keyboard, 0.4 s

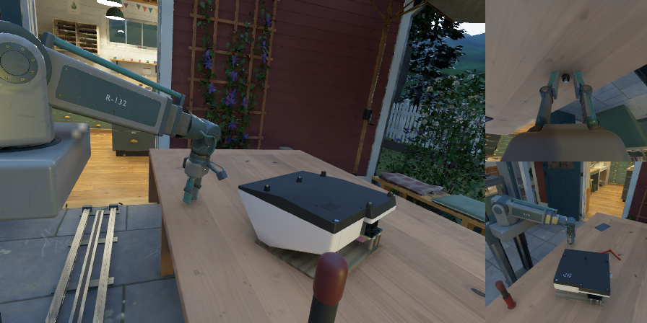R -136 380 883, -17 98 8, -42 0 -91, 26. Base. Camera 1163, 3 26 96, 100 -10 0

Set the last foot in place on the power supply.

> a3 w2 k6 l12
